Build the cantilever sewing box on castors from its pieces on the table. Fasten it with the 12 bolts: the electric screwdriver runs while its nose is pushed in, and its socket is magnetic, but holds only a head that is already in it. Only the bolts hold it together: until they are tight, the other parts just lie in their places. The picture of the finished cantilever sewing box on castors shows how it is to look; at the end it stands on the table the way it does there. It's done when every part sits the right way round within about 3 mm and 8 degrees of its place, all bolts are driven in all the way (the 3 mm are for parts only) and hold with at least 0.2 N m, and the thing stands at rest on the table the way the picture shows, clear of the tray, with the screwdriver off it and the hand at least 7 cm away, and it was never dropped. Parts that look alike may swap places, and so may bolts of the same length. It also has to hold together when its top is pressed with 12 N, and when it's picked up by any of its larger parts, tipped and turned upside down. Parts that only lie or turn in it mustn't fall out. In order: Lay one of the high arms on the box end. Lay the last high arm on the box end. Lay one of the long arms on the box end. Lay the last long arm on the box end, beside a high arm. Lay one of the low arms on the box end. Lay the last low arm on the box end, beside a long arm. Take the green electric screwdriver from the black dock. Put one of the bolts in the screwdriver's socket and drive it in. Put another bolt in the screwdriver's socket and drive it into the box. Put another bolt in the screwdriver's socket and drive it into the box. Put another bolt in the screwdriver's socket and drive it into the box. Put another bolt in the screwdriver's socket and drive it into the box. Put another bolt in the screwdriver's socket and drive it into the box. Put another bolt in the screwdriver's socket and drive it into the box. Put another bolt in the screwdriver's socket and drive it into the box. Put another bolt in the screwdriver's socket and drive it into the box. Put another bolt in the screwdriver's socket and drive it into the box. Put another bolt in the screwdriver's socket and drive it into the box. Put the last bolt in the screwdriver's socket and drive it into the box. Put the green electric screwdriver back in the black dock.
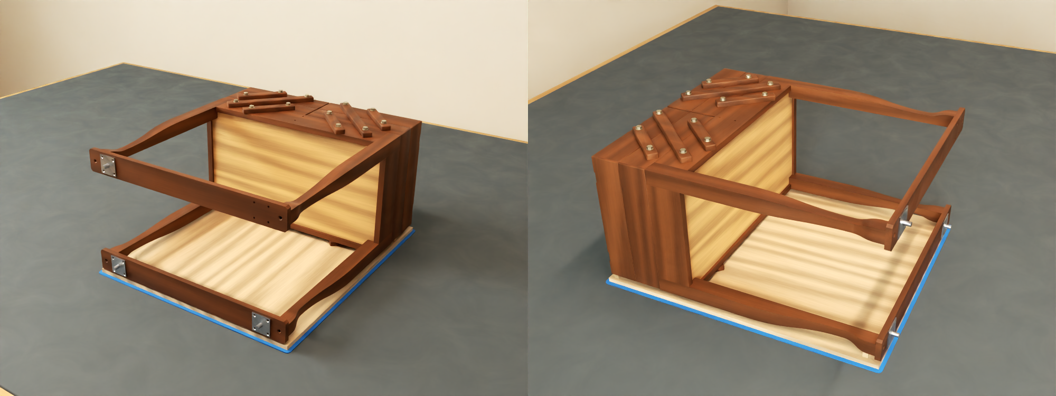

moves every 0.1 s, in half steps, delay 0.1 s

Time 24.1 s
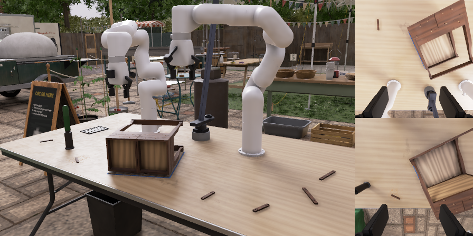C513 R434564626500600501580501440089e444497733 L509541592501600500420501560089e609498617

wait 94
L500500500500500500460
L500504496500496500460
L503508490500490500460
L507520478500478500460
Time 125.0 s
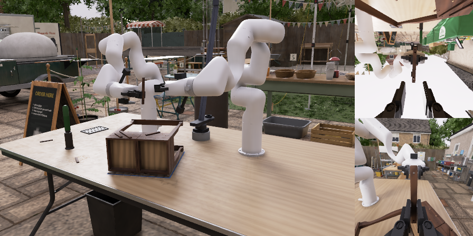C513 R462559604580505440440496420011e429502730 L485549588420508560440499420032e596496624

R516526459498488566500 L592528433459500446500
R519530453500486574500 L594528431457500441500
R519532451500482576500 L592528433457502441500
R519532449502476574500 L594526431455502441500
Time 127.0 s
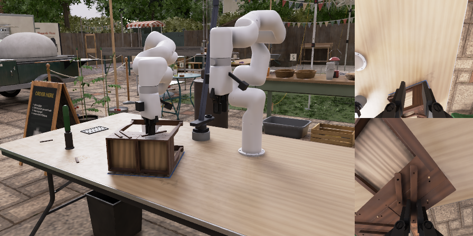C513 R474591569500600500559500419011e485520676 L542564546500600501440501420032e600497636

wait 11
R502506500
R502512500
R502514500502500500500
R500508498
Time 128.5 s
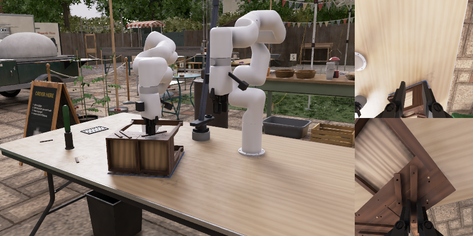C513 R474592569500600500559500419011e486520676 L542564546500600501440501420032e600497636

R500504498
hold
R502502502
R502502502
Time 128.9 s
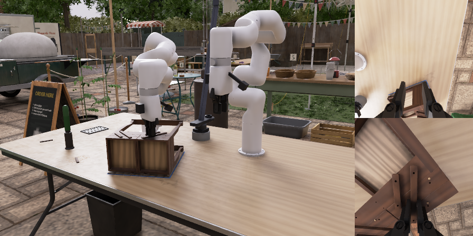C513 R474593569500600501559501419011e486521675 L542564546500600501440501420032e600497636

hold
R500502500
hold
hold
hold
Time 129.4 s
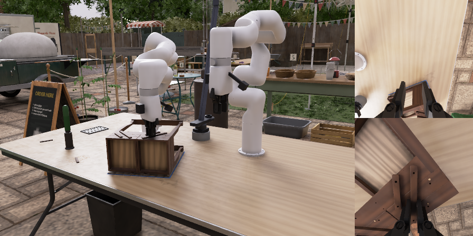C513 R474594569500600501559501419011e486521675 L542564546500600501440501420032e600497636

R500502500
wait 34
R500502500500500500514
R500502500500500500508
hold
hold
hold
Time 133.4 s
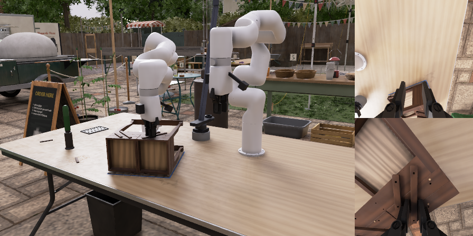C513 R474594569500600501559501419019e486521675 L542564546500600501440501420032e600497636

hold
R500494500
R500482500
R494462502498504500513
R484444503498508500500
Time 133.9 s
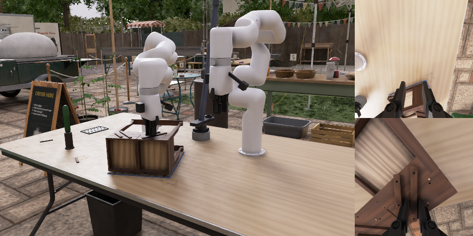C513 R474592570500600501559501419019e485520676 L542564546500600501440501420032e600497636

R463448512500518500500
R440466527502530500500e491480518
R416488537502542500500
R405496543500550500500
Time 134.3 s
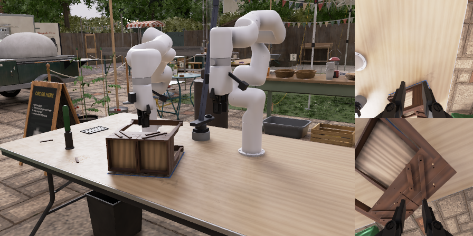C513 R465583573500600501545501411032e483517678 L542564546500600501440501420032e600497636

R397498546500554500500e485476523
R395502548500554500500
R399508546500552500500
R395514546500554500500e488490507
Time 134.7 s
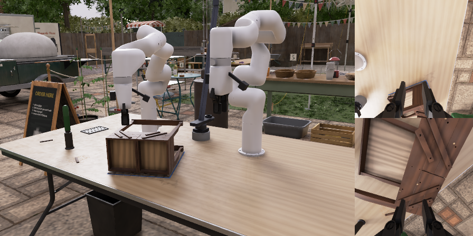C513 R447583582501600500513500401032e480511683 L542564546500600501440501420032e600497636

R395520546500554500500
R399528546502554500500
R401532544500554500500e493506488
R403542544500556502500
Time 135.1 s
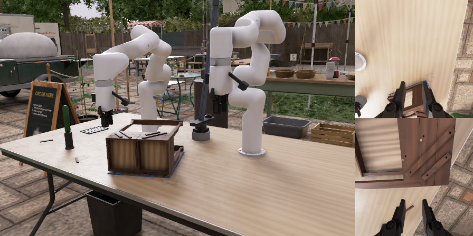C513 R422587593501600500469501405032e477510684 L542564546500600501440501420032e600497636

R409546541500554502500
R405550543500554500500
R407554541500554500500e484524465
R414554539500552500500
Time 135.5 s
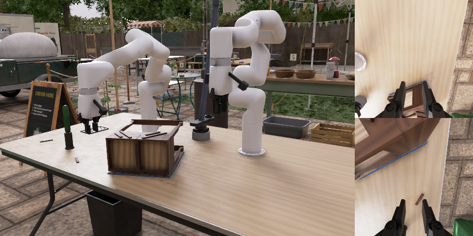C513 R405596601501600500438501422032e474512680 L542564546500600501440501420032e600497636

R413558541500552500500
R414556539498548502500e474530460
R438564526500536502500
R461570516500524500500
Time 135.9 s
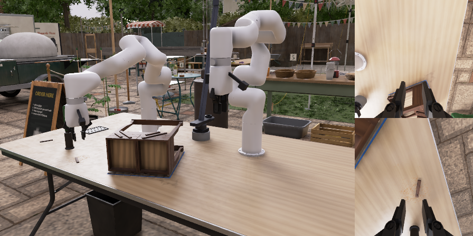C513 R386609611501600500412500452032e470518671 L542564546500600501440501420032e600497636

R477562509
R494548504498504500500
R500526498
hold
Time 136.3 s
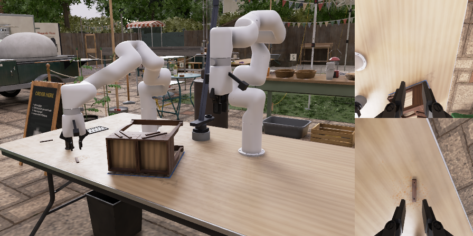C513 R382621612501600500408501460032e466524666 L542564546500600501440501420032e600497636

R500500500500500502500
hold
hold
hold
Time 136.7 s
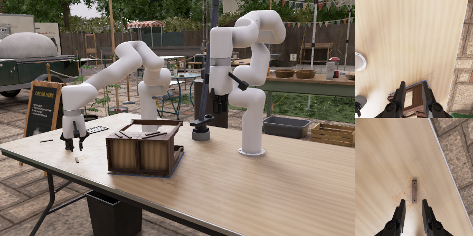C513 R382621612500600500408500460032e466524666 L542564546500600501440501420032e600497636

R500500498
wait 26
R500500500500500500494
R500508500e502508494
R500518500
R500534498
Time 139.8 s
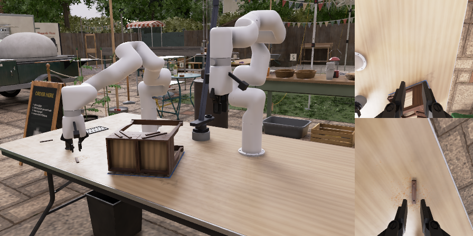C513 R382622612500600500408500460026e467525665 L542564546500600501440501420032e600497636

R498546496500502500500
R500548498
R502534496
R500518498
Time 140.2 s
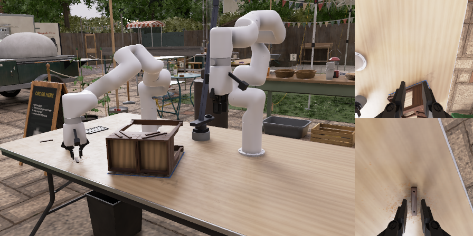C513 R382631612500600500408500460026e465528663 L542564546500600501440501420032e600497636

R498510500
R500506500
R500506500
hold
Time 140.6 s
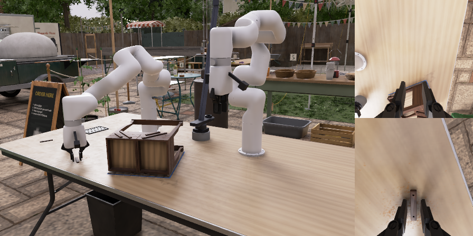C513 R382633611500600500408500461026e465529662 L542564546500600501440501420032e600497636

R500502500500500500474
hold
hold
hold
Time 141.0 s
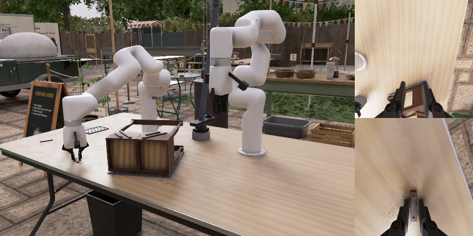C513 R382633611500600500408500460014e465529662 L542564546500600501440501420032e600497636

hold
hold
hold
hold
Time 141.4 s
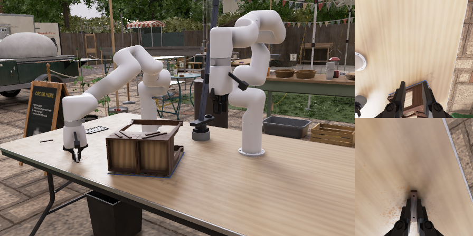C513 R382633611500600500408500460011e465529662 L542564546500600501440501420032e600497636

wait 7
R500498502e506504498
R500488502
R502472498
R506446496
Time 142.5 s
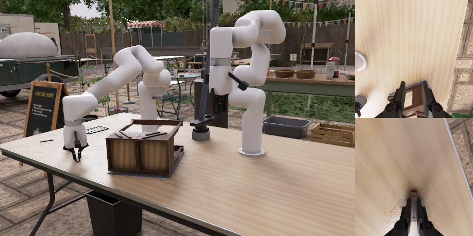C513 R382632612500600500408500460011e466530662 L542564546500600501440501420032e600497636

R521430491
R543418482500498500500e532464534
R557420479502496500500
R570424474
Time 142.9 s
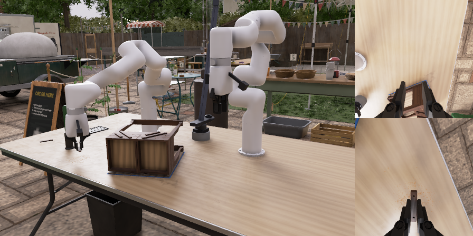C513 R388617609500600499408500460011e469523667 L542564546500600501440501420032e600497636

R572428474502496498500e536474536
R576432472500496498500
R578432472500496500500
R576430472502496500500e528482534
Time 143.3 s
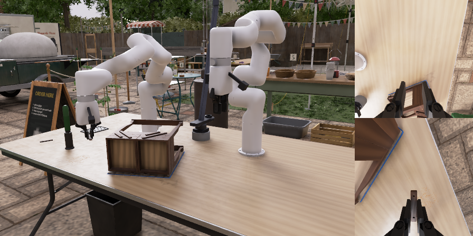C513 R403602604500600499410500457011e477517675 L542564546500600501440501420032e600497636

R580428471502494500500
R580430471
R582434469500496498500e519490523
R586446469500496498500
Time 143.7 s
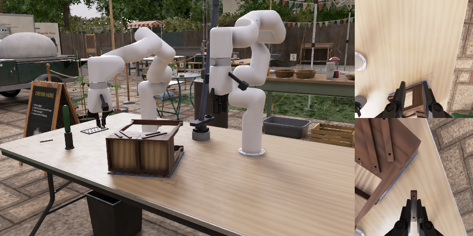C513 R419588598499600499411499455011e482513682 L542564546500600501440501420032e600497636

R592458467500496498500
R596474466502496500500e522508505
R598490464502494500500
R592510467
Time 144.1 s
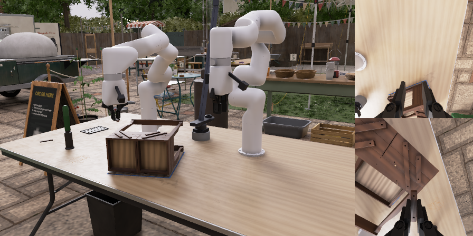C513 R438580591500600499412500452011e486513685 L542564546500600501440501420032e600497636

R570522474
R545538483e520516493
R525546489498498500500
R508542496
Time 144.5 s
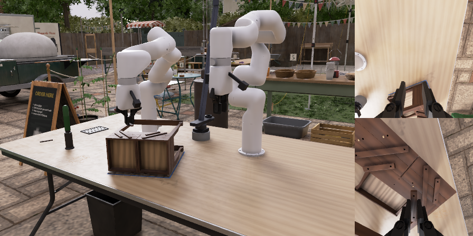C513 R451586586500600500413500451011e491516684 L542564546500600501440501420032e600497636

R502526498
R500512500
hold
R498500500
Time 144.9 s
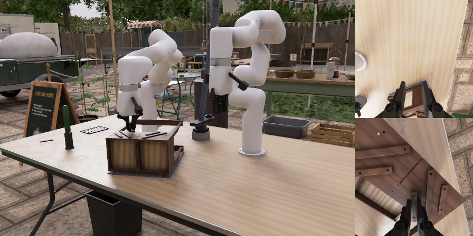C513 R452591586500600499413500450011e492517684 L542564546500600501440501420032e600497636

hold
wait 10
R500502500
R500506498
R502508498
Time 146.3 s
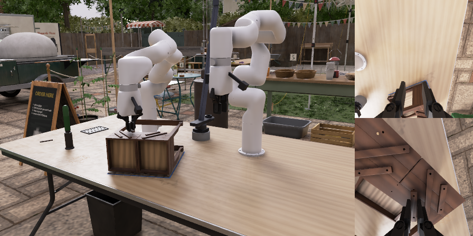C513 R452591586500600499413499450011e492517684 L542564546500600501440501420032e600497636

R502510498
R500508498500498500500
R500510500
hold
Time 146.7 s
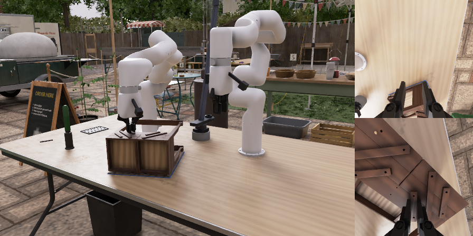C513 R452593585500600499414500449011e492518683 L542564546500600501440501420032e600497636

R500504500
R502504500
R502504502
R500502502
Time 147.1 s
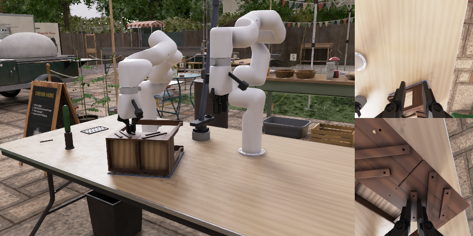C513 R452594585500600499414500450011e492518683 L542564546500600501440501420032e600497636

hold
hold
R500504500
hold
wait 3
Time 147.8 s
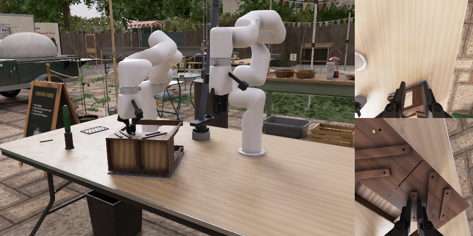C513 R452594585500600499414500449011e492518683 L542564546500600501440501420032e600497636

hold
hold
hold
hold
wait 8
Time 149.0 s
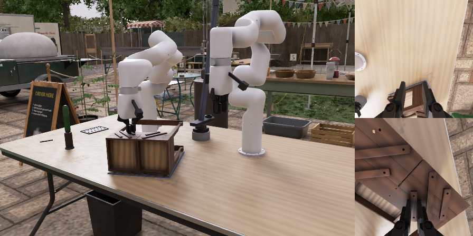C513 R452594585500600499414500449011e492518683 L542564546500600501440501420032e600497636

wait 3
R500504500500500500514
R500504500500500500508
hold
hold
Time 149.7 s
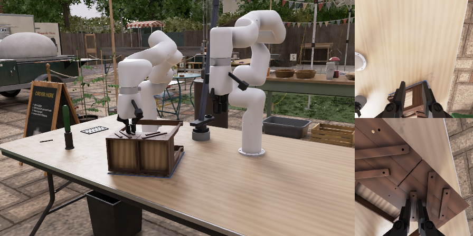C513 R452594585500600499414500450018e492518683 L542564546500600501440501420032e600497636

R502504502
R502496502
R502482502500500500514e502500502
R492460504500502500500
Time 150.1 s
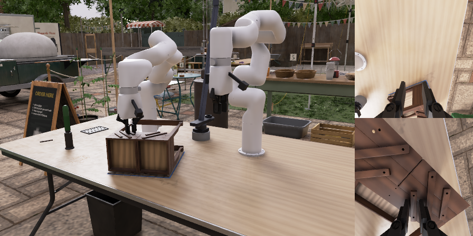C513 R452594585500600499414500449019e492518683 L542564546500600501440501420032e600497636

R480444507500506500500
R455452521500512500500
R434470534500518500500e485484509
R411490545502524498500
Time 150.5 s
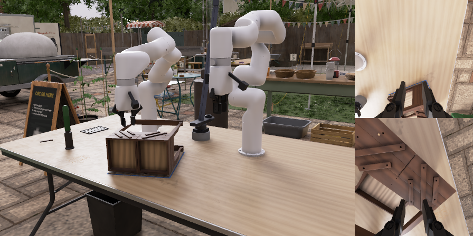C513 R448584587500600499412499453032e490515685 L542564546500600501440501420032e600497636

R405496547500526498500
R397500550500528500500e482492499
R397500550500528500500
R399500550500528500500
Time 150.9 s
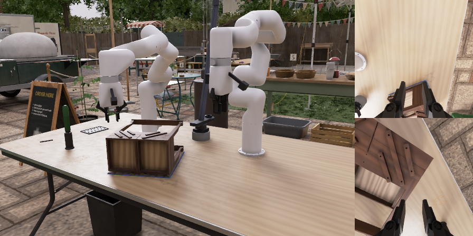C513 R431583596501600499405500468033e486513686 L542564546500600501440501420032e600497636

R393500552500528502500e475498487
R397500550500528502500
R399502552502528500500
R395498552500528500500e463502478
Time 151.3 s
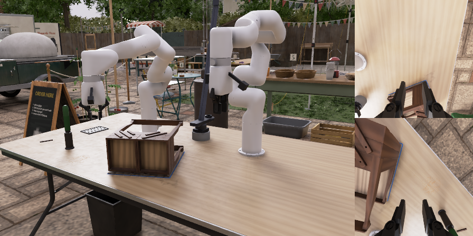C513 R407583608500600499400500490033e481512683 L542564546500600501440501420032e600497636

R395498552500528500500
R399500548500526500500
R395500550500528502500e451510473
R401504550500528500500
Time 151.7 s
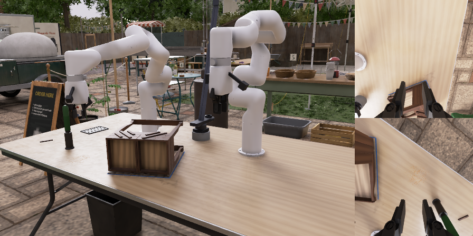C513 R385583619500600500401500510033e472512679 L542564546500600501440501420032e600497636

R401504554500528500500
R398506564500530500500e445512479
R406510563498528502500
R412518567500528502500
